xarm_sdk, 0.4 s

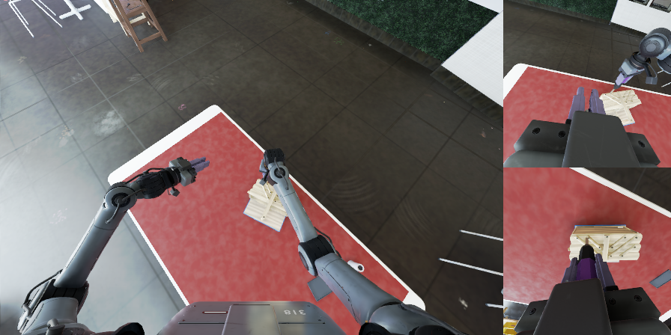R 491 -87 311, -1 0 -100, -28 -96 0, 31. L 480 190 504, 60 -60 -53, -71 -71 0, 13. Base. Head 0 69. Camera 216 0 1125, 36 0 -93, 0 -100 0
right.set_servo_cartesian([491.0, -87.3, 311.2, 179.9, 0.7, -16.3])
right.set_gripper_position(284)
left.set_servo_cartesian([479.9, 189.9, 503.9, -179.8, -58.1, -45.2])
left.set_gripper_position(119)
base.move(0.0, 0.0, 0.0)
head.move(-0.1, 68.7)

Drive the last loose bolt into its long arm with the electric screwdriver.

right.set_servo_cartesian([489.2, -91.8, 308.8, 179.9, 0.7, -16.3])
right.set_gripper_position(194)
left.set_servo_cartesian([480.2, 189.8, 503.7, -179.8, -58.2, -45.2])
base.move(-0.1, 0.0, 0.0)
head.move(0.0, 68.7)
